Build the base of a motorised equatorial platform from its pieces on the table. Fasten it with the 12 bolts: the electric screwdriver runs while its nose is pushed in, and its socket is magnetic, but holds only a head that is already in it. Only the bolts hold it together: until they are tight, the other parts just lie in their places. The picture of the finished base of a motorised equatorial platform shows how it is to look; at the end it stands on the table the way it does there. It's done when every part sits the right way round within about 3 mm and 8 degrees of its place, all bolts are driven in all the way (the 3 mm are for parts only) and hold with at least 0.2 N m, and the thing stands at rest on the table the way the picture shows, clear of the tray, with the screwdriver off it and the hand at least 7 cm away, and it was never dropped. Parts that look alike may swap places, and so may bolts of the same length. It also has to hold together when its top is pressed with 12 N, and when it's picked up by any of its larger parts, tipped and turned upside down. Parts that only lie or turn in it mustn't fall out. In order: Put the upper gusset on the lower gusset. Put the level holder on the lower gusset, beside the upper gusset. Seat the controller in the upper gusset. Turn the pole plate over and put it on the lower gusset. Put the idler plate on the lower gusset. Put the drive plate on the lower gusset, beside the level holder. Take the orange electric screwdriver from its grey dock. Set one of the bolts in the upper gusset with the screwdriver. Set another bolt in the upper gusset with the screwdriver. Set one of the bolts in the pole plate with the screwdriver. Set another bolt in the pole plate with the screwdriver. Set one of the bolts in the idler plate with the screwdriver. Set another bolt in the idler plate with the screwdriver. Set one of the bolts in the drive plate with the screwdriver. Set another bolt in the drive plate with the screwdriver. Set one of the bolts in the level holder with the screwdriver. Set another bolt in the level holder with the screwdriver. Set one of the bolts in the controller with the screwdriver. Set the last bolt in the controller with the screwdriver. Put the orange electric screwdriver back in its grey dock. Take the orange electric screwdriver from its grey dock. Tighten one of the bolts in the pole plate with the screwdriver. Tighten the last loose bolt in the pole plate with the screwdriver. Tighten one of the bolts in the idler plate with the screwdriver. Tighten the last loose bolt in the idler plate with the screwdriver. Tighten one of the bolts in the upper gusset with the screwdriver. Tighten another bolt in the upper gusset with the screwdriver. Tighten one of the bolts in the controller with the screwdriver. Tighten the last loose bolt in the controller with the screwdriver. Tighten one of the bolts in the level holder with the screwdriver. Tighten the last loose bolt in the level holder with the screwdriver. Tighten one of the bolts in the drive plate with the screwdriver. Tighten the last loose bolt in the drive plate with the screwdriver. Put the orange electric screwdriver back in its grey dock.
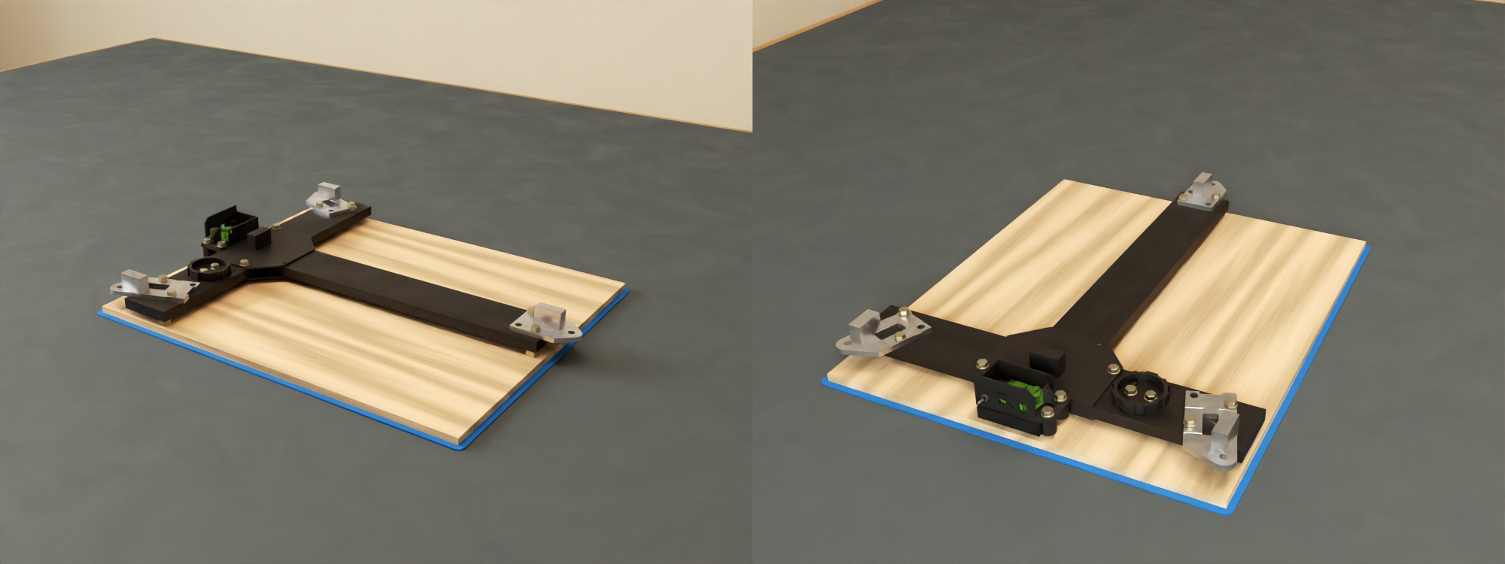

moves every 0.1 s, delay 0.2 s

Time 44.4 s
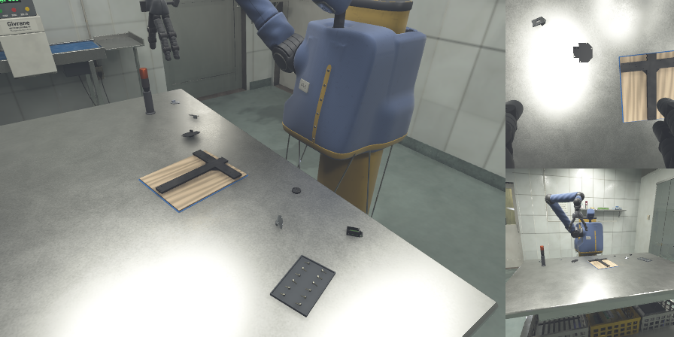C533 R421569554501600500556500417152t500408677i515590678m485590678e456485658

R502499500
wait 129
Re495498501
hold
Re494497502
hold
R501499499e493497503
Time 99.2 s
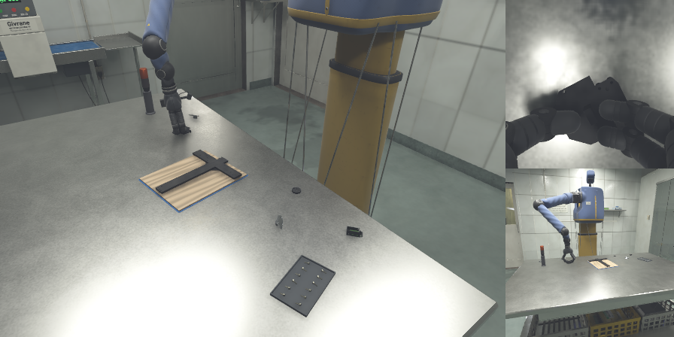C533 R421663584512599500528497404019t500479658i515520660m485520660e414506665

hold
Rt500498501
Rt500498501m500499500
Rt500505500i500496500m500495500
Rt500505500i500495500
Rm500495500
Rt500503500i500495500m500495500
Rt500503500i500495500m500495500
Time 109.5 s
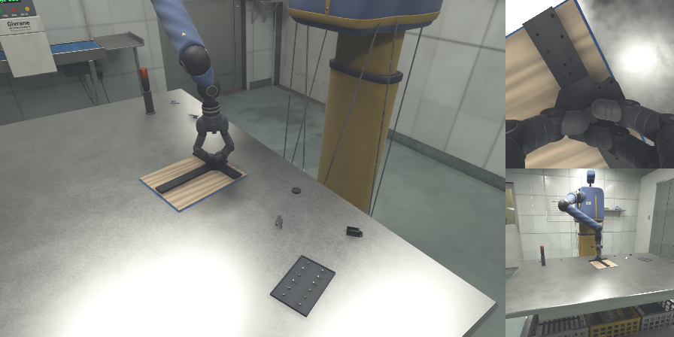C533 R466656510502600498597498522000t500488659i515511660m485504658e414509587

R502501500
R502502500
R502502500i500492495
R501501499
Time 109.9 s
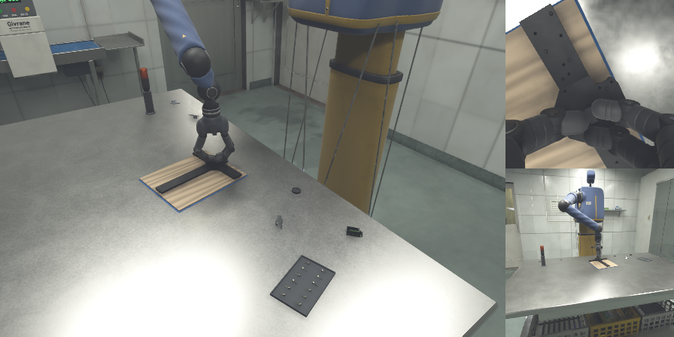C533 R467657511502600498597498523000t500488659i515511660m485504658e414510587

R501500498
R502499498
R502499498
R502500498
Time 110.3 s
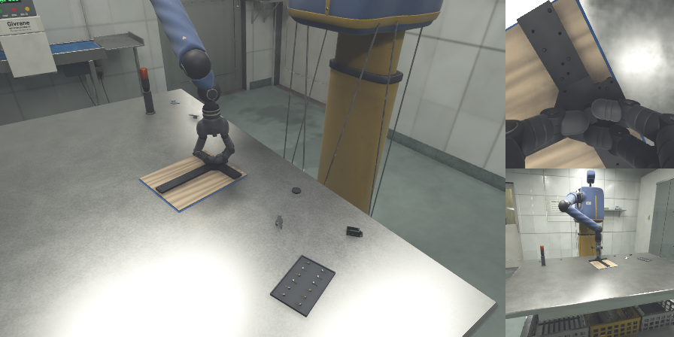C533 R467658510502600498597498523000t500488659i515511660m485504658e415511587

R501501499
Rt500504498
R501500500
R501500500
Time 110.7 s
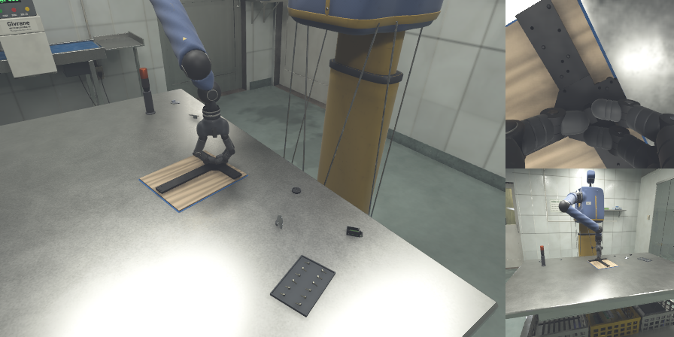C533 R467659510502600498597498523000t500488659i515511660m485504658e415511586

R501501500
R501501500
R501499500t500504499
hold
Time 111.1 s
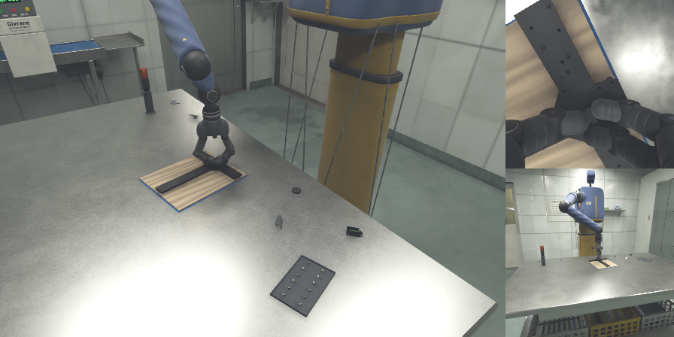C533 R467659510502600498597498523000t500488659i515511660m485504658e415512586

hold
hold
R501498499t500504497i500495498m500499500
hold
hold
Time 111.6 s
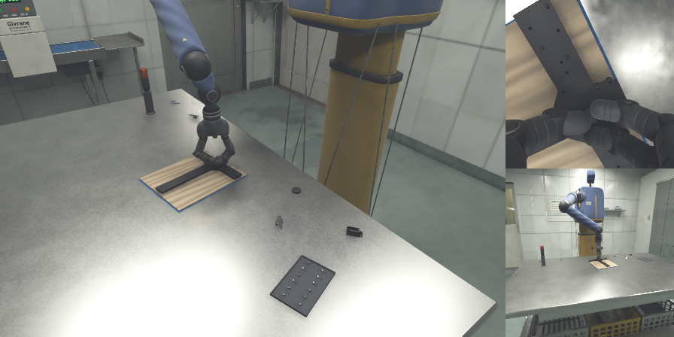C533 R467659510503600498597498523000t500490658i515510659m485504658e415512586

hold
Rt500503498
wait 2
Rm500499500
hold
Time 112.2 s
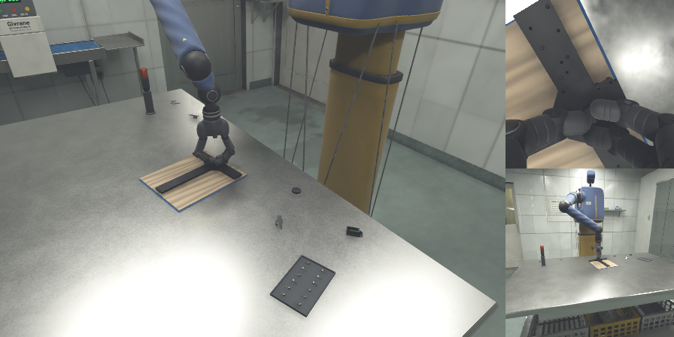C533 R467659510503600498597498523000t500490658i515510660m485504658e415512586

hold
Ri500496499
Rt500501500i500499500
Rt500499500i500501500m500501500
Rt500498500i500502500m500503500
Rt500496500i500504500m500504500
Rt500495500i500505500m500505500
Rt500488501i500510500m500513501
